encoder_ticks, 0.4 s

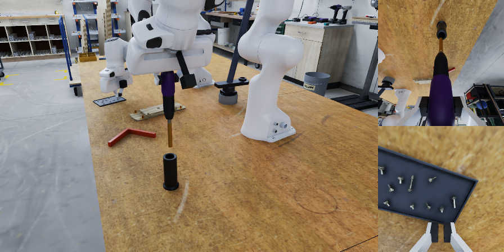R joints 20 25 -4 138 5 17 -115, 531 -233 37, 0 0 -100, -80 -59 0, 8. L joints -13 -5 -18 125 22 73 -125, 500 554 327, 4 -42 -91, 100 9 0, 34. Camera 692 1173 509, -33 -84 -44, -93 37 0
2273,2331,2004,3617,2107,2245,741,8,1899,1990,1839,3468,2295,2878,628,34

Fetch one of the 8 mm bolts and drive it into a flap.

2271,2335,2006,3616,2107,2242,740,9,1899,1990,1839,3466,2295,2880,628,0
